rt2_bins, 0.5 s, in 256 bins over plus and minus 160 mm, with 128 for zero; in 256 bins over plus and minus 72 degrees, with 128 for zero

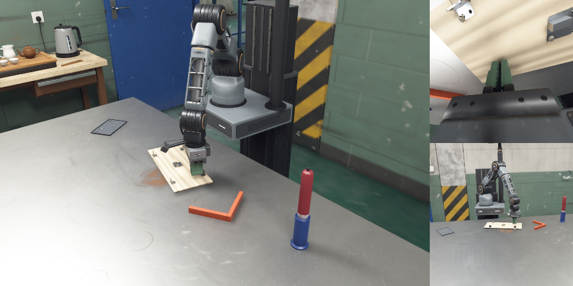R 395 270 790, 0 0 -100, -35 -94 0, 5. Base. Camera 965 1217 1477, -50 -73 -47, -82 57 -2

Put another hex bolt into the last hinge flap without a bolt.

0 128 130 128 128 128 128 241 128 128 128
